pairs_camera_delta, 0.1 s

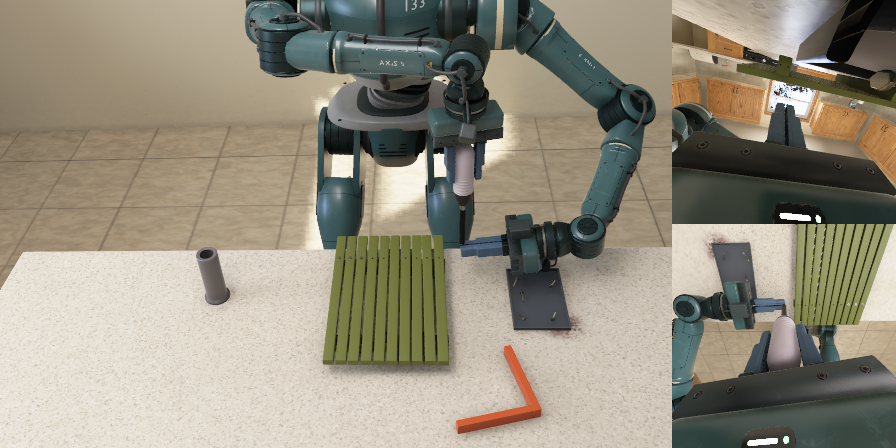R 213 -85 1249, 9 76 64, -99 15 -5, 34. L 238 45 1359, -98 10 19, -8 64 -76, 2. Base. Camera 988, -9 -77 -64

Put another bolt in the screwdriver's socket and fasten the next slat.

R: position x=+0 y=+0 z=+0 rotation rx=+1.9 ry=+17.2 rz=+14.3 grip=-33 | L: position x=+0 y=+0 z=+0 rotation rx=+0.0 ry=-0.1 rz=+0.1 grip=-2
